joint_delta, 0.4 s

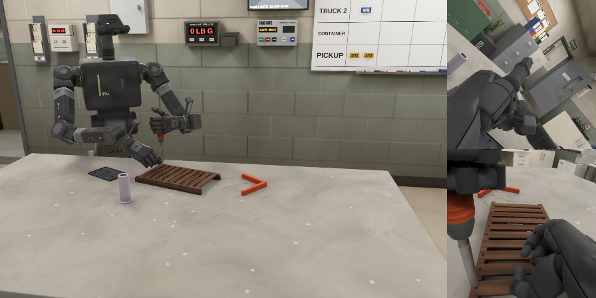R joints 51 8 -49 70 49 -41 26, 600 98 48, -2 58 -82, 92 32 21, 6, tips 17 32 106, 18 62 108, 7 43 74, -10 40 66, -21 39 60. L joints 36 22 -14 82 116 -67 16, 509 80 229, -43 -90 6, -90 42 -9, 0, tips 67 -94 80, 22 -44 75, 5 -39 71, -11 -37 69, -29 -46 74. Torso joints 249. Base. Camera 2131 -222 618, -88 36 -31, 38 93 -1

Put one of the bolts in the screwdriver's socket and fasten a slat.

R500500500501500500500500t500500500i500500500m500500500r500500500l500500500 L501499498503496503503500t497499500i500499495m500498496r500499497l500500499 B500500500
